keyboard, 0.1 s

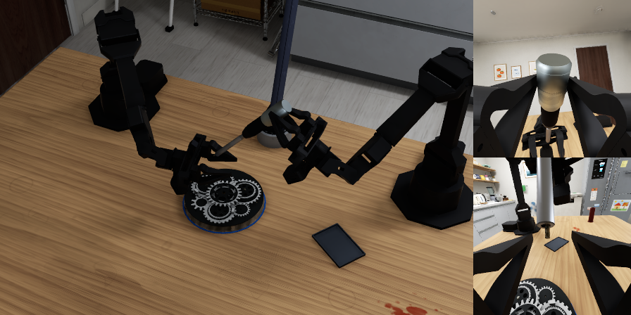R -32 1040 1087, 97 6 -24, -24 0 -97, 50. L 71 860 1064, -76 -50 41, 40 15 91, 35. Camera 1231, -1 68 73, 100 1 0

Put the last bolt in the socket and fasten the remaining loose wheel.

L> d2 f1 s1 j1 x10
